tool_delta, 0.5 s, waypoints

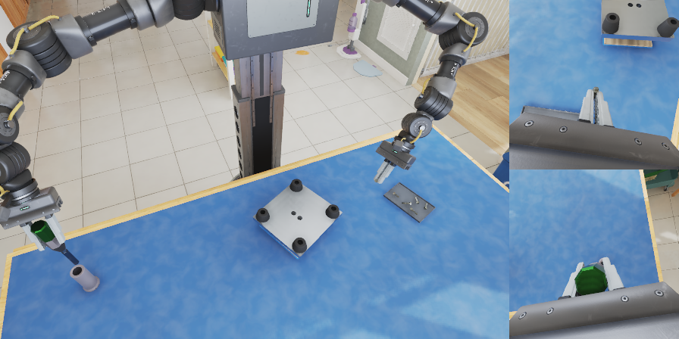R -493 650 352, 17 91 -38, -91 0 -42, 32. L 405 830 670, -45 80 -40, -58 8 81, 4. Base. Camera 929, -2 75 66, 100 2 0

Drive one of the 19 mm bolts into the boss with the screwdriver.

R540389497509495476468 L614545524508582487502 B500500501
